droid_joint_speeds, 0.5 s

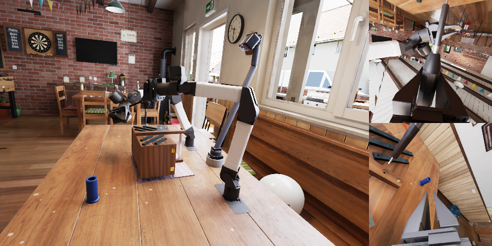R joints 12 28 76 29 29 74, 489 -39 247, 17 93 -33, 45 23 86, 14. L joints 43 -9 97 9 88 0, 395 -15 354, 71 -69 -14, 70 71 0, 34. Camera 474 923 483, -28 -93 -24, -96 27 7

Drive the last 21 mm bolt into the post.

[-0.01, 0.01, 0.03, -0.16, 0.01, -0.01, 0.81, 0.00, 0.00, 0.10, -0.08, 0.01, 0.00, 0.69]
